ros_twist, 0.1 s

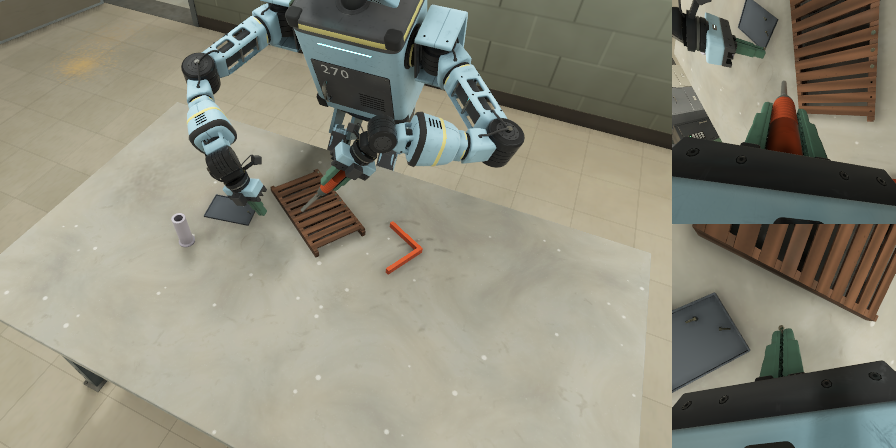R 550 -83 69, -16 34 -93, -1 94 34, 2. L 489 118 216, 26 -54 -80, -43 68 -60, 30. Base. Camera 1301 524 1118, -58 -28 -76, -43 90 0

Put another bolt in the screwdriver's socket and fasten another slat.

right_twist: {linear: {x: 0.020, y: 0.086, z: 0.023}, angular: {x: -0.04, y: 0.67, z: -1.32}}
right_gripper: {position: 0.000}
left_twist: {linear: {x: 0.051, y: -0.009, z: -0.003}, angular: {x: -0.22, y: -0.26, z: -0.20}}
left_gripper: {position: 0.000}
cmd_vel: {linear: {x: 0.000, y: 0.000}, angular: {z: 0.00}}
